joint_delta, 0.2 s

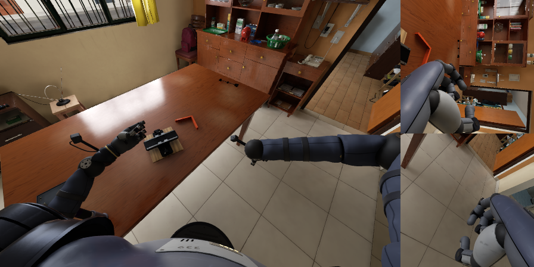R joints 84 35 -119 110 44 -88 121, 489 -211 107, -9 -13 -99, 80 -60 1, 11, tips 18 28 106, 18 65 107, 6 44 74, -10 40 66, -21 39 59. L joints -29 35 19 122 121 -25 50, 449 289 325, 44 -79 42, -86 -24 45, 15, tips 17 -25 106, 17 -68 108, 6 -43 74, -10 -40 66, -21 -39 59. Torso joints 751. Base. Head 9 50. Camera 127 13 698, 63 10 -77, 16 -99 0

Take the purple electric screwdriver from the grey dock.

R496476508485503499490500t500500500i500500500m500500500r500500500l500500500 L476482534504510485491501t500500500i500501500m500500500r500500500l500500500 B501500558 E500500
